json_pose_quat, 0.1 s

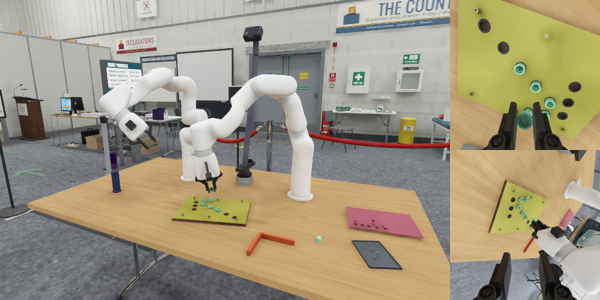R 448 -286 305, -22 67 -71, -55 51 66, 34. L 405 9 123, -14 11 -98, 55 -81 -17, 19. Camera 1371 569 547, -87 -44 -23, -45 89 -1
{"right": {"position": [0.448, -0.286, 0.305], "rotation": [0.013, -0.312, 0.870, 0.382], "gripper": 0.034}, "left": {"position": [0.405, 0.009, 0.123], "rotation": [0.075, -0.951, -0.296, 0.051], "gripper": 0.019}}

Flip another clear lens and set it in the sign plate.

{"right": {"position": [0.428, -0.341, 0.306], "rotation": [-0.026, -0.315, 0.883, 0.347]}, "left": {"position": [0.393, -0.019, 0.113], "rotation": [0.114, -0.955, -0.256, -0.101], "gripper": 0.010}}
